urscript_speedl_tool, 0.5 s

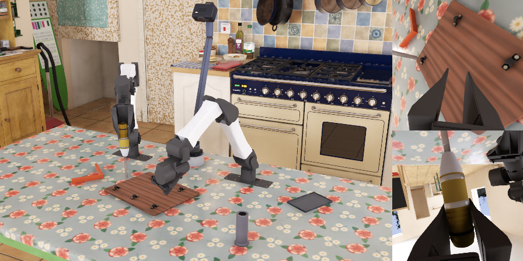R -284 608 1744, 8 46 -89, 100 -1 8, 36. L -128 761 1695, -50 66 57, 74 67 -12, 30. Camera 1600, 0 32 95, 100 1 0

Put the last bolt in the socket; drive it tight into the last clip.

speedl(in_tool([0.070, -0.065, 0.007, 0.18, 0.04, 0.06]), a=5) # right
rq_move(168) # right
speedl(in_tool([-0.036, -0.028, 0.019, -0.20, 0.06, 1.34]), a=5) # left
rq_move(116) # left
